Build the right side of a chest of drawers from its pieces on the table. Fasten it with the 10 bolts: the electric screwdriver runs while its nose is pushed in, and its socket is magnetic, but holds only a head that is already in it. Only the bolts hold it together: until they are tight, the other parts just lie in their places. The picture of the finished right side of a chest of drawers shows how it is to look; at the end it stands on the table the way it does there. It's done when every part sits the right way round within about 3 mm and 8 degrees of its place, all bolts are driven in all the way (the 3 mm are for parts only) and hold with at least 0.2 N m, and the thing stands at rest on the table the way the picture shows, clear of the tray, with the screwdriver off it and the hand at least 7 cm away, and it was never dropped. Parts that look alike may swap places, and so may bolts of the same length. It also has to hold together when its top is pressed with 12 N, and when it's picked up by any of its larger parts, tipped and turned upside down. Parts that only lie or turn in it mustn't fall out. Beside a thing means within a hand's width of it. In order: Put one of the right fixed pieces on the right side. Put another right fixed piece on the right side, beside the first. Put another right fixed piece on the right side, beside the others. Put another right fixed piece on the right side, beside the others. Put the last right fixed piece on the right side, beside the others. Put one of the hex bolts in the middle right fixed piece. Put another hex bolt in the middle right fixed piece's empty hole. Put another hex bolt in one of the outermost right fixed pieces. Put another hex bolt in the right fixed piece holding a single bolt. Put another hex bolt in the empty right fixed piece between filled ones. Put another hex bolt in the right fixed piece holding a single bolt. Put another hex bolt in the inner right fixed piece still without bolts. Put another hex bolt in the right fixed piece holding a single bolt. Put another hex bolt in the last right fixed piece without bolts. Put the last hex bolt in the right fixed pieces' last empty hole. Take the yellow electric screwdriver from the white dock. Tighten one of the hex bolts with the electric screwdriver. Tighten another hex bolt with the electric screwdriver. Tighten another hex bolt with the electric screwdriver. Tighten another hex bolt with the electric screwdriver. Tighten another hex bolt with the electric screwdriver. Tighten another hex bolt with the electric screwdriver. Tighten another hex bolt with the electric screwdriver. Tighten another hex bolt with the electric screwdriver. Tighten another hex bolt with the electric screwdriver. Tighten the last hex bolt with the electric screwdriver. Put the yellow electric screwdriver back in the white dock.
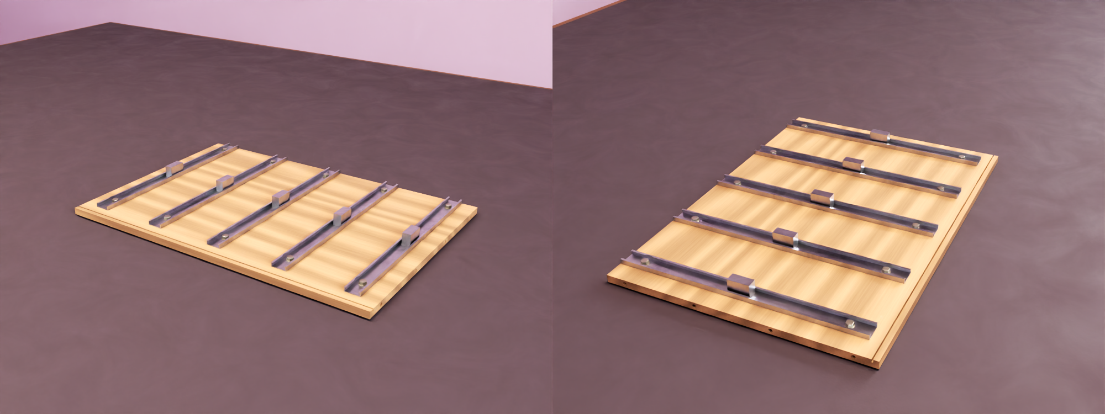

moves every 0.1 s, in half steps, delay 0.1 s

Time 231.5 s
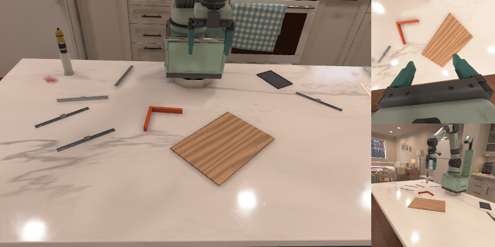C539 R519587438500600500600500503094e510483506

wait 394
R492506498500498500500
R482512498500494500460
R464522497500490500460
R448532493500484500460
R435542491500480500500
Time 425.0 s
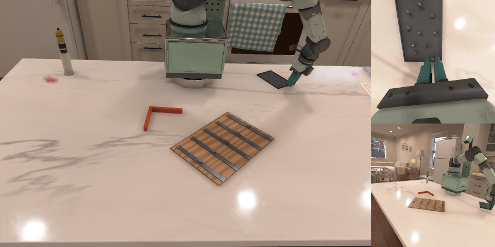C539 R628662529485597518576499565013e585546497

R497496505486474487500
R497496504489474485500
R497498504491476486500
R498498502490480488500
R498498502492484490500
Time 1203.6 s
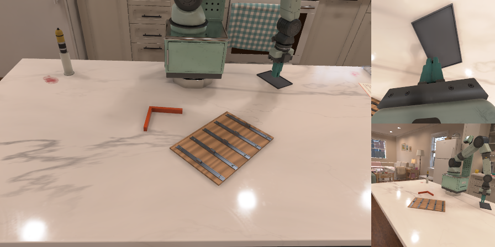C539 R610655535501600500592499538004e582519526

R515522538500474500500
R508518520500486500500
R502512509
hold
hold
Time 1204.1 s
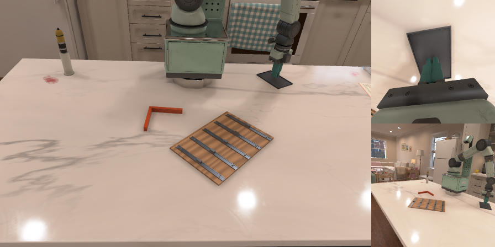C539 R613659542500600500585500553004e586524531

R500500500
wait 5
R500502500
hold
R502504500
R502504500
R500504500
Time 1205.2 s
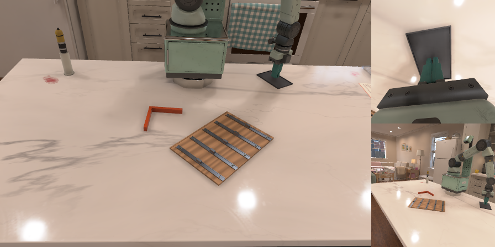C539 R613660542500600500585500553004e586525531

R498504500
hold
R498502500
hold
R500502500
R500504500
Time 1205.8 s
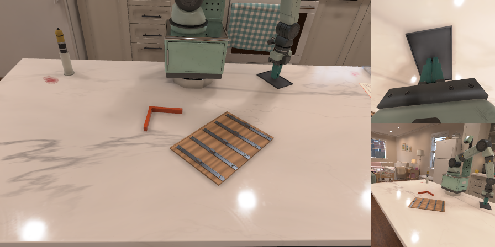C539 R613661542500600500585500553004e587525531

hold
R500500500
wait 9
R500500500500500500506
hold
R500500500500500500515
R500500500500500500510
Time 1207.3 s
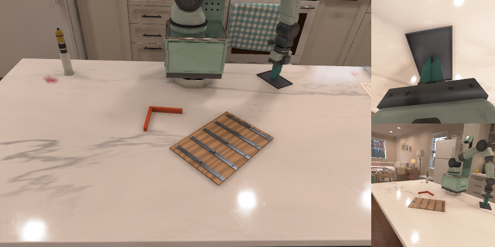C539 R613661542500600500585500553005e587526532

hold
hold
hold
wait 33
R500498498
R500494498
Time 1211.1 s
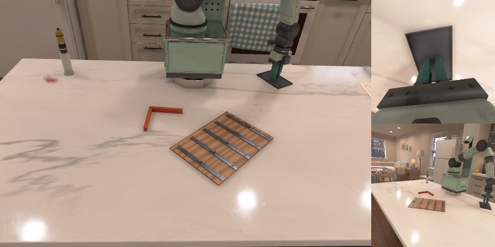C539 R613661542500600500585500553015e587526532

R500490500
R500484502
R502480500
R502480500
R500484498
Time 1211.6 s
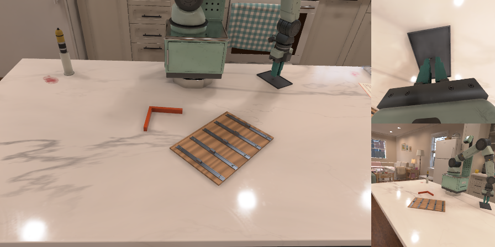C539 R613657542500600500585500553015e585523531

R500488498
R500492498
hold
hold
hold
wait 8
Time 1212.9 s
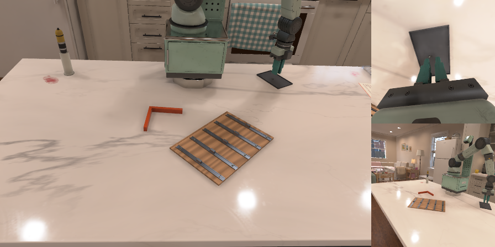C539 R613655542500600500585500553015e584521530

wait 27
R500500500500494498500
R500500502503484495497
R500500502504472491507
R502500500504460489500
R504500501503448484500
R504500501502440478500
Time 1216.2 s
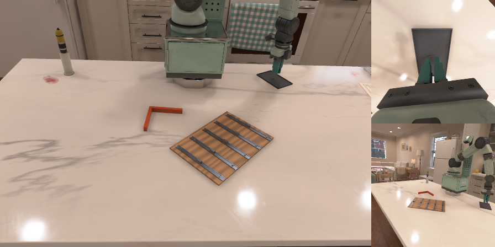C539 R613655542506600503572494569012e583520529

R502502502501440476500
R500502502501438474500
R500500502500440471500
R500500502497444467500
R500500502496446462500
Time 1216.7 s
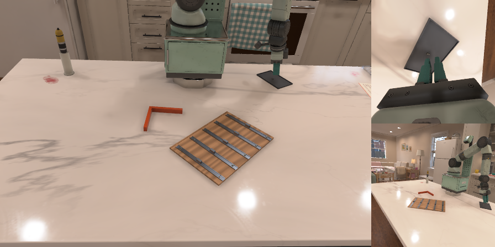C539 R614655542525596513520482596012e583519542

R500498502494448460500e512540570
R498498502495454456500
R496498499496460450500
R496500497498468451500e533576509
R497500495501476455500
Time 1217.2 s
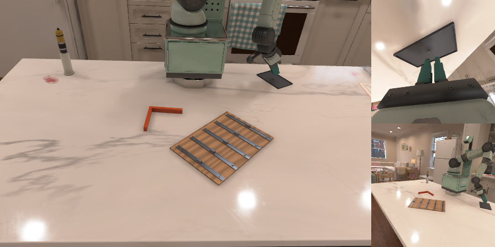C539 R613655543552582525469490595012e588531557

R496500497503486466500
R498500500505494476500
R500500500503498486500
R500500500
hold
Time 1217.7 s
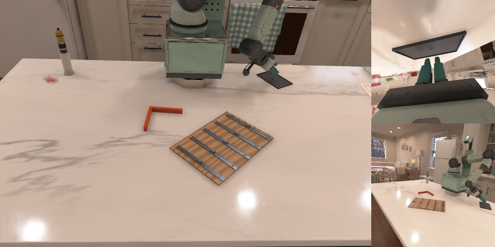C539 R612655542569564534456500590012e593545555

hold
hold
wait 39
R500504500
R500506500
R502510500e503512505
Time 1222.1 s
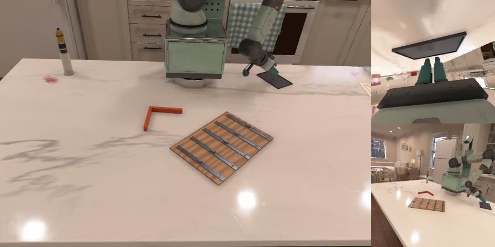C539 R612655542569564534456500590012e594546554

R502514500500498500500
R502516500
R502516500
R502512500
R500508500
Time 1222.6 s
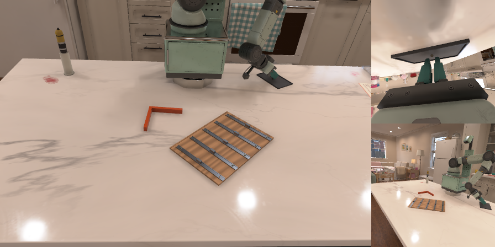C539 R613659542569564534455500589012e594550554

R500506500
hold
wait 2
R498500500
hold
hold
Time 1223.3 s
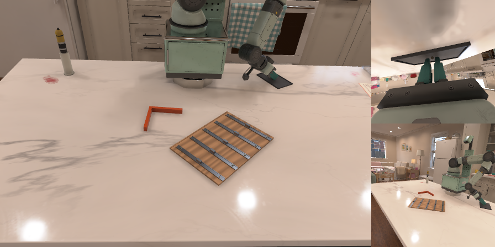C539 R613660542569564534455500589012e595551554

R500500500500500500496
hold
hold
R502500500500500500504
hold
R500500500
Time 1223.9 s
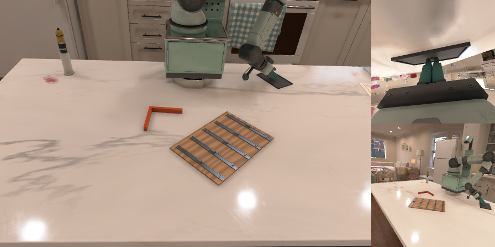C539 R613660542569564534455500589007e595551554

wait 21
R500500500502500500500
R500498500504502503500
R500496500507508506500
R500494498512514511500e497482493
R500492498517518516500
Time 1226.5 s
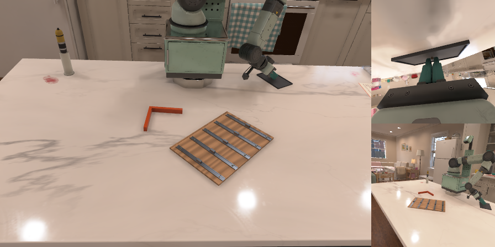C539 R613660542569564534458497591007e595550553

R500490498525526519500
R497492495530534523500
R495494493533540527500
R495496493537544530500e492466458
R495500493538548532500
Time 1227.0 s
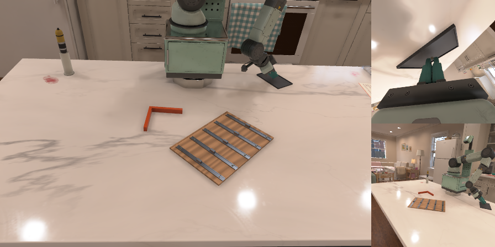C539 R612658541565569532487468594007e593541545

R493504493538550532500
R491504492538552532500e490476451
R491502492538554532500
R491502492535552530500
R489504492535554530500
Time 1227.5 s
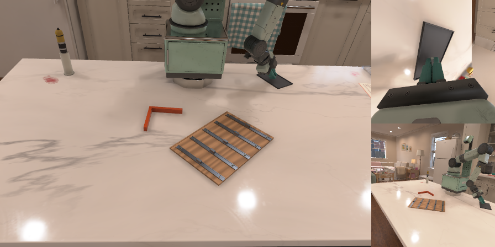C539 R610658539558576529542442569007e591534532

R489504494535556530500e487484454
R489504494533558529500
R489504494531558529500
R487502495531558529500e485488456
R486500497531560529500
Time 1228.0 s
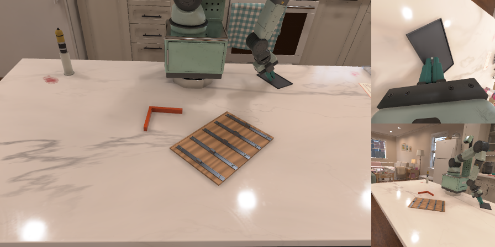C539 R607659537551582525582445517007e587530519

R486500499529560528500
R488502498527560526500e486494467
R488502498525562526500
R488502500525562526500
R488504500524560523500
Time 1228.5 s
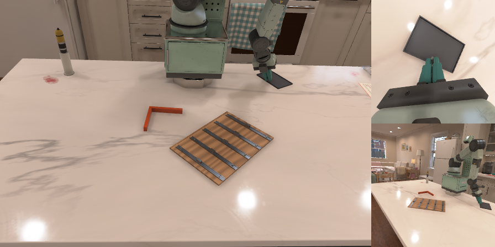C539 R604660536543588521584470455007e583528509

R490506500520554521500
R494508501515546517500e500504492
R496508501512536513500
R498508502508524510500
R500506500505514505500
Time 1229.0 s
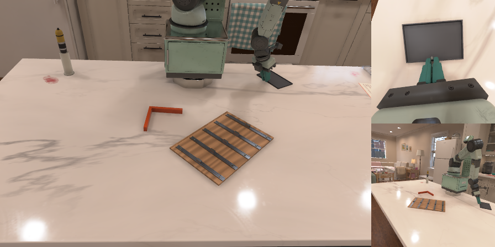C539 R602661537536591519556495418007e581529503

R500504502502508502500
hold
R500502500500502500514
R500500498500500500506
R500500500500500500500
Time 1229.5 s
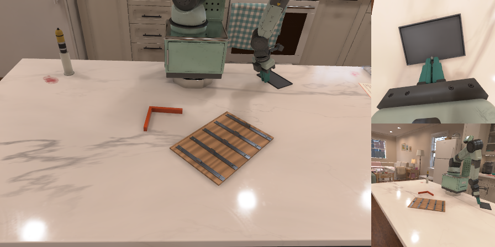C539 R601662537535592518550498413007e582530503

hold
hold
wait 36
R500500500500502502500
R502498500496508507500
R502496502493514513500
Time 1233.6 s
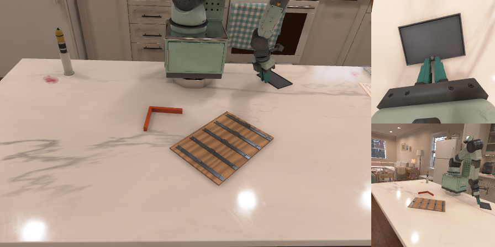C539 R601662537535592518549498413013e582530503

R502498502492518519500
R504498503491522523500
R506496501491526525500
R506496501491526525500
R505498503493524525500
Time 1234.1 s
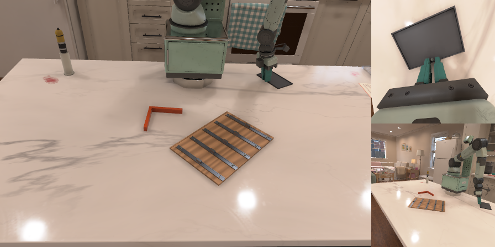C539 R602662537520598506533499406013e584524521

R507498506495522524500
R505498503496520520500
R504498501497514514500
R502498500498508508500
hold
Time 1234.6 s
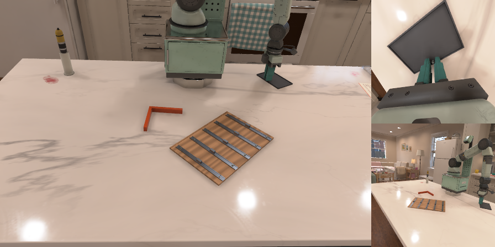C539 R604661538501600500514500401013e585523541

hold
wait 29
R500500500500500500487
hold
hold
hold
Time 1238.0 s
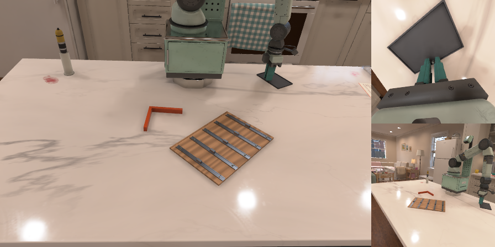C539 R604661538500600500513500401010e585523543

hold
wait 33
R500498498
R498492498500498500500
R498484489500490500500
R502476480500482500500
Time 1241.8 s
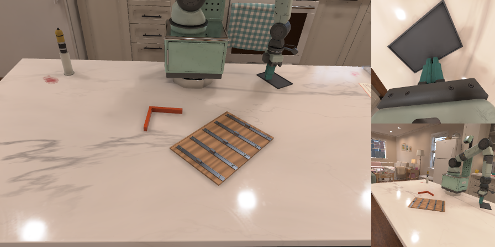C539 R604660538500600500515500401004e585522542

R503472466500466500500
R505472454500452500500
R506476440500442500500
R508480430500434500500
R506486424500430500500
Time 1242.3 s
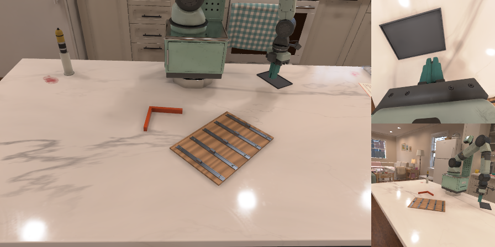C539 R605653525500600500554500416004e581516534

R504492421500432500500
R502494421500430500500e482500419
R497494424500430500500
R494492421500430500500
R490494420500432500500
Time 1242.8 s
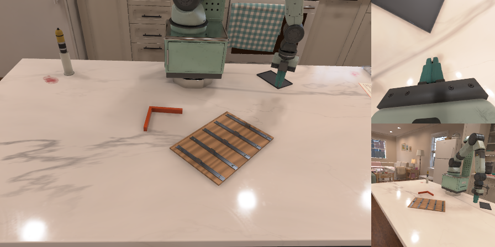C539 R605650504500600500594500467004e577516513

R488494420500432500500
R482494417500430500500
R482494419500430500500
R479496416500428500500
R476498417500430500500
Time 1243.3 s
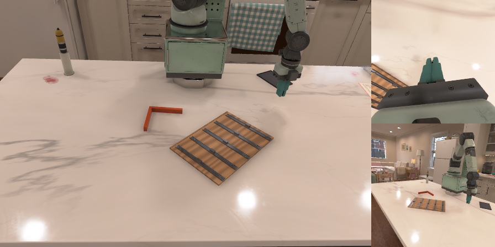C539 R601649482500600500595500532004e567517492

R473498413500430500500
R474496417498432500500e437518428
R473496421498432500500
R471498421500430500500
R469500422500430500500
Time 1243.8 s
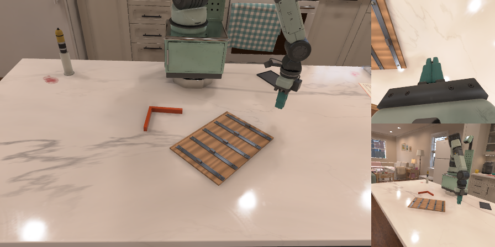C539 R593648459500600499556500583004e550521473

R462500417500428500500
R456500417500430500500
R451500418500432500500
R449500420500428500500
R448502424500428500500
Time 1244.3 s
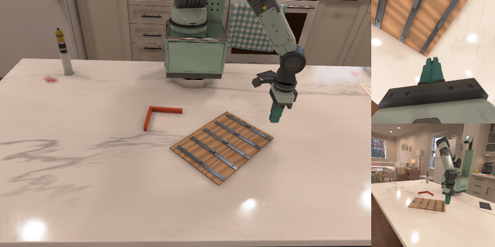C539 R581648437500600500492500600004e531529459

R446502427500430500500
R441502429500430500500
R441502431498430500500
R437502430498430500500
R434504433500430500500
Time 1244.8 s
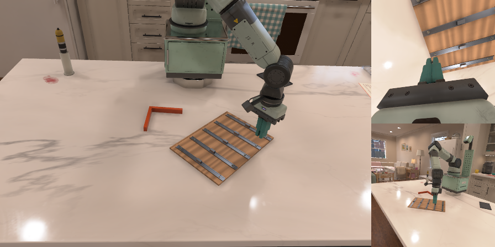C539 R566648417500600500432500574004e513538452

R432506433500428500500
R431510431500428500500
R429510430500428500500
R424510433498428500500e448548493
R427512440498432500500
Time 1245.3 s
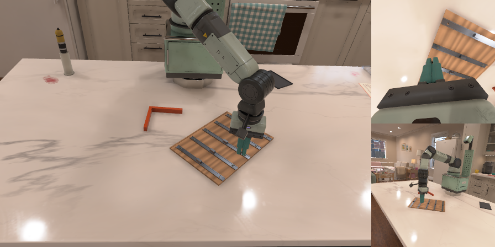C539 R546650399500600500401500516004e498548449

R429516449498438500500
R441516459500448500500
R457518471500462502500
R479516485500478500500
R491512494500490500500
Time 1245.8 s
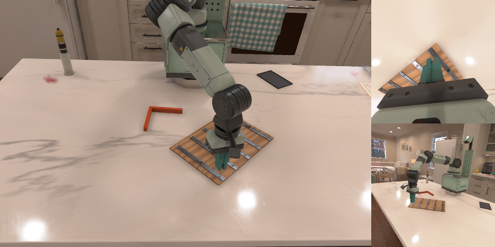C539 R531654388500600500405500469004e489559448

R498508500
hold
R500500500
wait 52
R500502500
R500504498
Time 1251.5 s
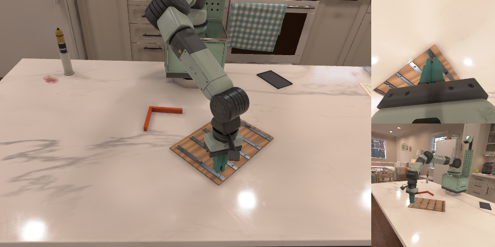C539 R530656388500600500406500467004e489561448

R503506496
R503506495
R503508495
R503510496
R503508496
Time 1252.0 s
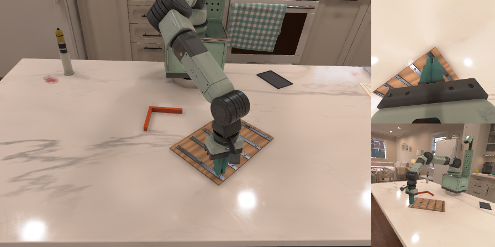C539 R531657386500600500406500467004e490562447

R503506495
R503506496
R501508496
hold
R498504498
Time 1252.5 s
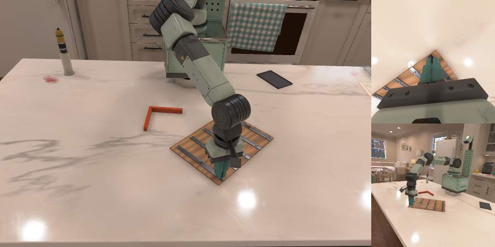C539 R531659385500600500406500467004e492564447

R500504500
R500506500
R500500500
hold
hold
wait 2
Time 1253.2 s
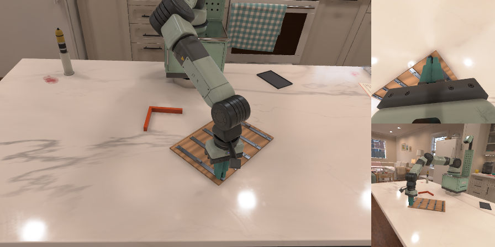C539 R531660385500600500406500467004e492565447

hold
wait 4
R502500500
R502500502
R502500502
R502498502
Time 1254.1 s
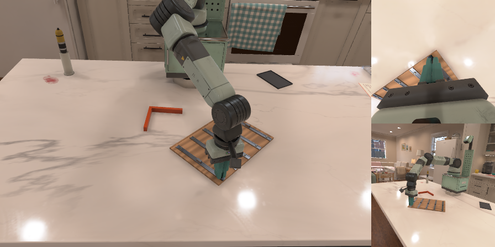C539 R531660385500600500406500467004e492565447

hold
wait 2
R500500502
hold
R498502500
hold
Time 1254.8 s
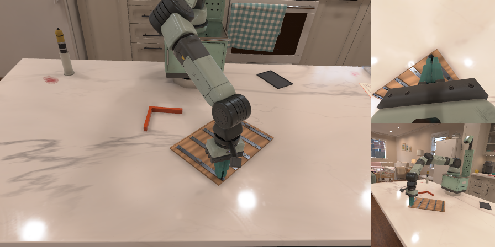C539 R532659386500600500406500467004e492564447

R498504498
R498504498
hold
R498502500
R500504500
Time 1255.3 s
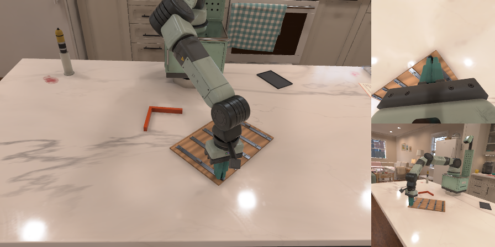C539 R531660385500600500406500467004e492565447

R500504500
R502502500
R500500500
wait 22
R500500498
hold
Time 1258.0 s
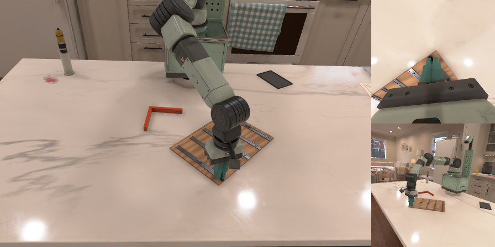C539 R531661385500600500406500467004e492565447

hold
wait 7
R500502500500508500500
R500502502500522500500
R500500502500550500500
R500502502500576500500
